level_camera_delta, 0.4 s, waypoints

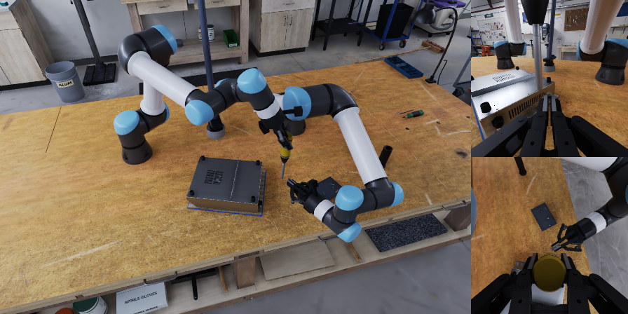R 170 668 783, 48 88 3, 5 0 -100, 36. L 210 872 757, -56 8 82, 82 0 57, 3. Camera 999, -1 69 73, 100 2 0

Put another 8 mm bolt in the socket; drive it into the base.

R500498501499500499490 L480520508508478506501
